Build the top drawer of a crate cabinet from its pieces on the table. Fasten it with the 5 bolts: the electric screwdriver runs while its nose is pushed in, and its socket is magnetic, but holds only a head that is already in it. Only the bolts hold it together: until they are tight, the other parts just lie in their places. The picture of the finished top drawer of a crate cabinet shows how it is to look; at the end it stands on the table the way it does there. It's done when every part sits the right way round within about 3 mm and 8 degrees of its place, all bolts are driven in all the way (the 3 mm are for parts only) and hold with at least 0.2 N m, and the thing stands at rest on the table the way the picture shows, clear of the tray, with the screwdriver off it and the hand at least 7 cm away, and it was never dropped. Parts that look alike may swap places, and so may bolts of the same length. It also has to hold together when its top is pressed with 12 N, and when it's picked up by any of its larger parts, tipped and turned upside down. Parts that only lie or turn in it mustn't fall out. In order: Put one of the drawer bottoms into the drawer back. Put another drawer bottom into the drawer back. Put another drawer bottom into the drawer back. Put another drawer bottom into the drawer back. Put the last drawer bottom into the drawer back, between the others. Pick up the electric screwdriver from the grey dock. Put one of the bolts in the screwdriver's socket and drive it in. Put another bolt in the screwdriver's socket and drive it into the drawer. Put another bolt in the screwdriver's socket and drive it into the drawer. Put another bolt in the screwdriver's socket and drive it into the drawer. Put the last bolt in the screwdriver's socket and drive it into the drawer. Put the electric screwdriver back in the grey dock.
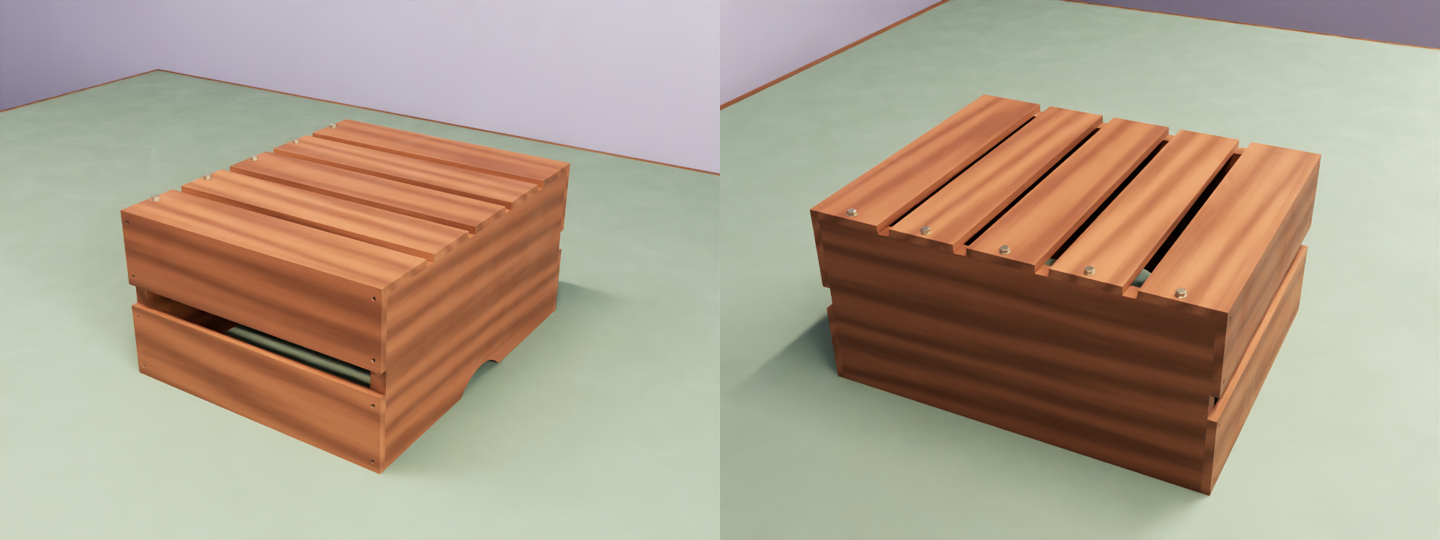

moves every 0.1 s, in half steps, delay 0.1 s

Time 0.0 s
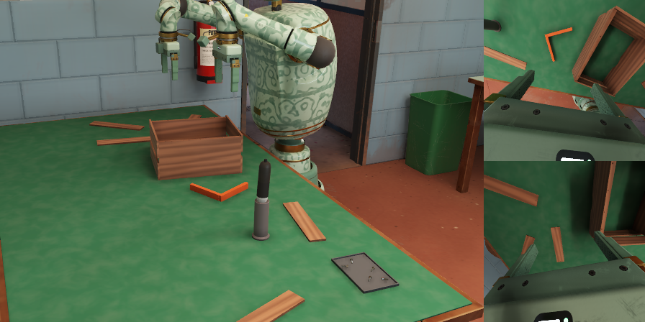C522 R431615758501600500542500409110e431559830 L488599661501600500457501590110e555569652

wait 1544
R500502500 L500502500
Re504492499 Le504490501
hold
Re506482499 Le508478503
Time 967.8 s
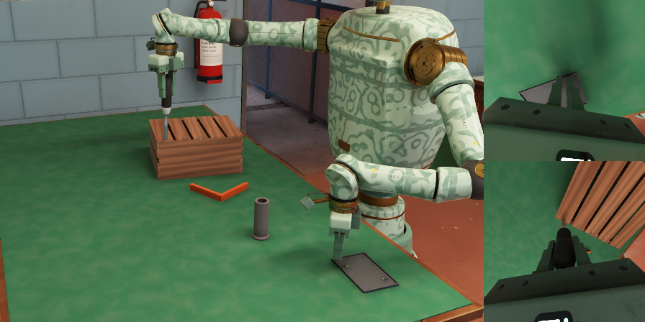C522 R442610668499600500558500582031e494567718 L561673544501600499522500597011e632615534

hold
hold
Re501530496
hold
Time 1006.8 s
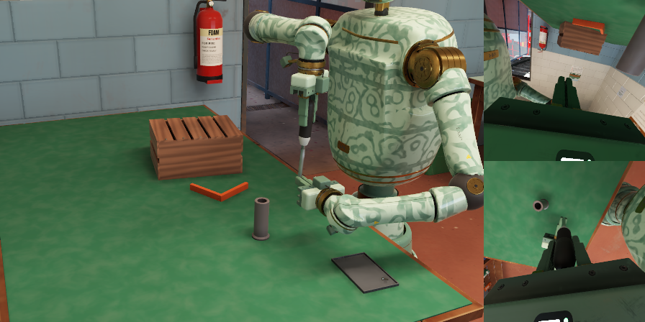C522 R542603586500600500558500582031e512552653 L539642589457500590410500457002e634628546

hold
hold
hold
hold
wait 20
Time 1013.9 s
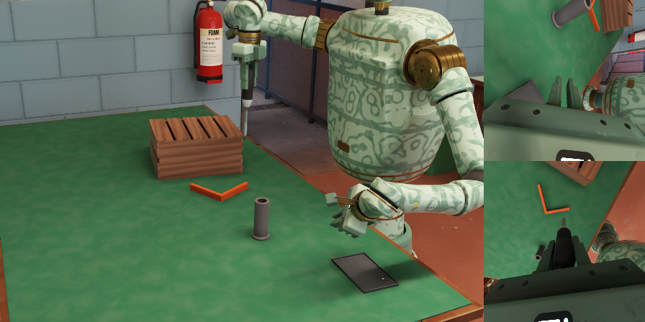C522 R503596649500600500558500582031e495554718 L560655554469566569536441572011e641626547

R446498587 L528514464449564543500e498508510
R448500589 L532516464451568541500
R452502586 L531516466453570539500
R456504576 L531516466454572535500e497512520
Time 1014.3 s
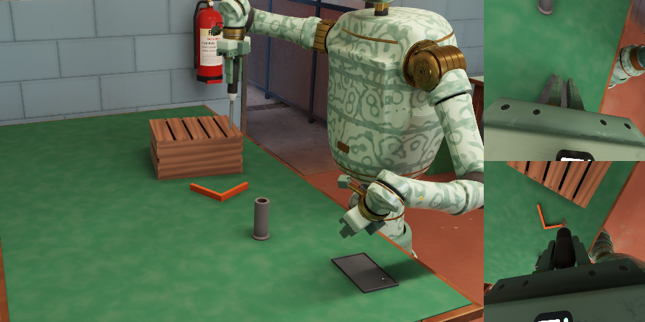C522 R492597667500600500558500582031e500558736 L566658546475580555581485557011e641629549

R465510559 L531516466455574531500e502508514
R475516541 L531516468457578528500e512498502
R486520522 L533516471458580524500e518494499
R495518509 L537514471460582520500e522492499
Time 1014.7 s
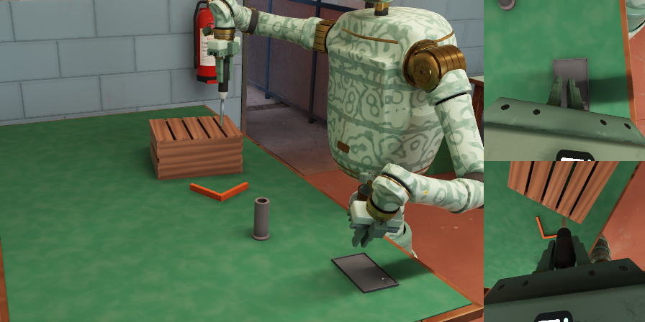C522 R485600678500600500558500582031e505561746 L573662539483590539598517504011e642630552

R499516504 L539512472463584517500e524492504
R500510502 L540510474464584513500e527492506
R500504500 L542510478466586509500e531492507
L543510484469588505500
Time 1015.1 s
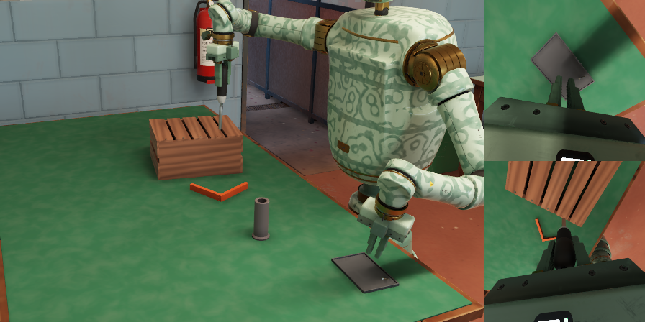C522 R485603679500600500558500582031e506563747 L580664533490597523583521449011e647628553

L542512488471584502500
R502498500 L538514490476574498500
L530516492480560497500
L521520495486542496500
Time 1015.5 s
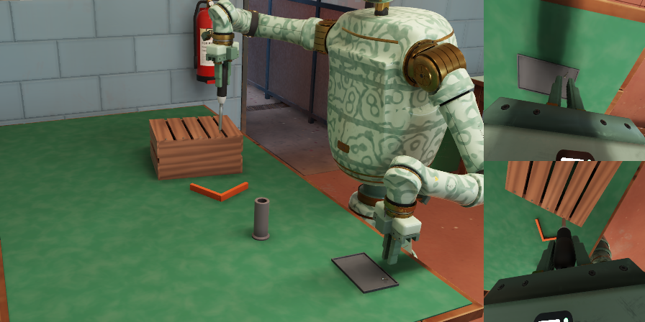C522 R485603679500600500558500582031e506564747 L589667530498600505533505406011e652630559

L512522498492526497500
L506522499
L504518501
L502512500
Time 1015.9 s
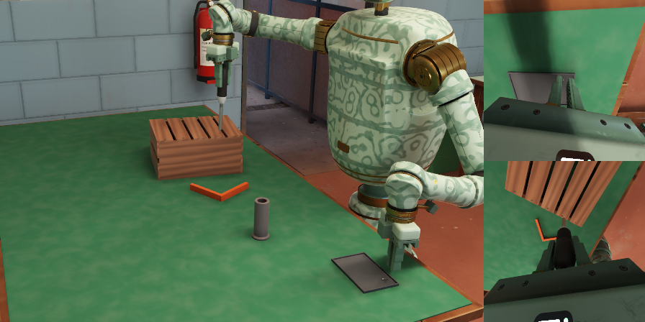C522 R485603679500600500558500582031e506564747 L591672530500600500517500402011e653632564

L502506500e496508514
hold
hold
hold
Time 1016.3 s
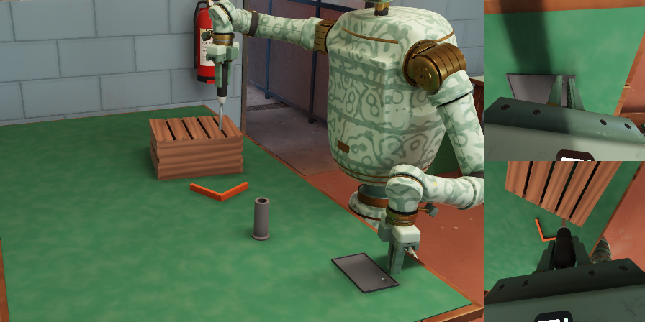C522 R485603679500600500558500582031e506564747 L592673530500600500517500402011e652634567

hold
hold
hold
hold
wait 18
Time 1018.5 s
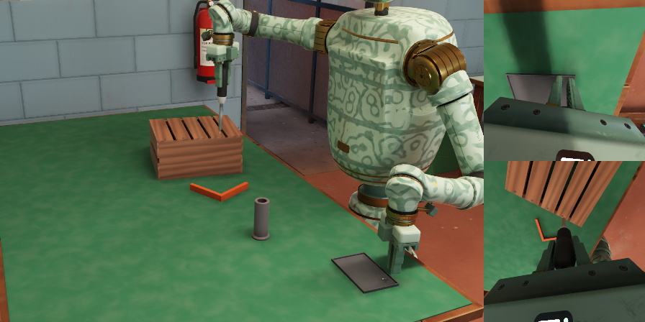C522 R485603679500600500558500582031e506564747 L592673530500600500518500402011e652634567

hold
hold
hold
hold
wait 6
